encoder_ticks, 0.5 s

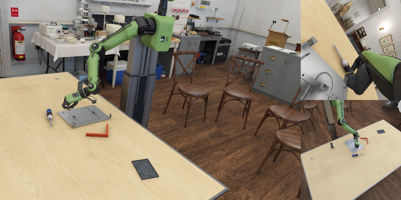R joints -34 52 72 -68 98, 96 -679 828, -42 -26 -87, 8 -97 24, 0, tips 18 39 106, 20 50 107, 7 45 63, -10 43 56. Torso joints 831. Base. Camera 1634 -1188 1657, -73 56 -40, 55 82 15
1666,2638,2868,1269,3159,0,18,39,106,20,50,107,7,45,63,-10,43,56,831,0,0,2048

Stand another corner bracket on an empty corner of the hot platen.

1674,2637,2868,1263,3152,0,20,48,101,21,42,102,7,45,63,-10,42,56,831,-73,1,2037
